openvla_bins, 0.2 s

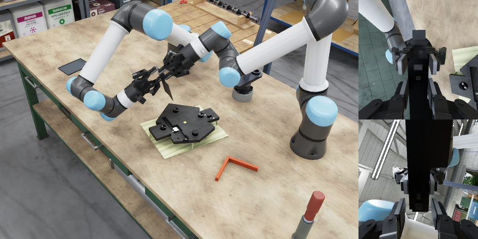R -93 -186 1487, 78 -57 -27, 59 52 61, 40. L -55 -190 1456, -80 55 25, 57 54 62, 28. Camera 1063, 4 -77 -64

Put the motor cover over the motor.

128 129 128 128 128 128 118 129 128 128 128 128 128 0
